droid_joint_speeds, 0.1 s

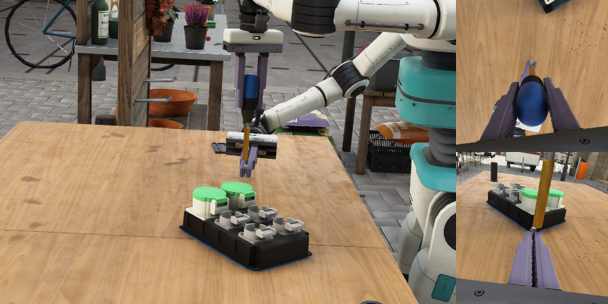R joints 37 18 -59 54 134 -57 71, 479 65 825, 0 98 -19, 100 0 0, 3. L joints 90 21 -86 88 90 -94 1, 482 66 993, 0 0 -100, 92 40 0, 36. Torso joints 408. Base. Camera 337 1789 1363, 10 -96 -27, -99 -12 6

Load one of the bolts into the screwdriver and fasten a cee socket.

[0.00, 0.00, 0.01, -0.01, 0.01, -0.01, -0.01, 1.00, 0.03, 0.08, -0.11, 0.09, 0.03, 0.09, -0.56, 1.00, 0.001, 0.000, 0.000, 0.00]
